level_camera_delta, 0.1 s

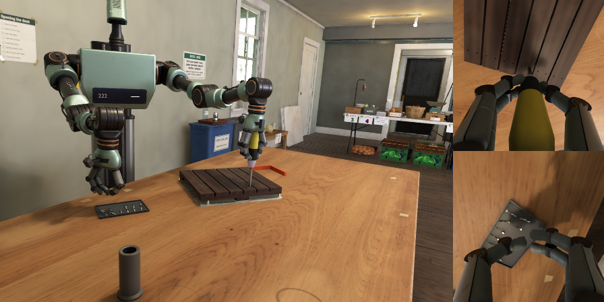R -350 355 925, -8 100 3, -93 -9 35, 4, tips 0 -11 129, 12 10 131, -12 10 131. L 102 249 1104, -4 100 -1, 81 4 59, 23, tips 0 25 145, 12 -14 146, -12 -17 146. Base. Camera 1168, 1 21 98, 100 -5 0

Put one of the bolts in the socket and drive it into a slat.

R501501499500500500501t500500500i500500500m500501500 L500511500500500501485t500477491i500514495m500516494 B500500500
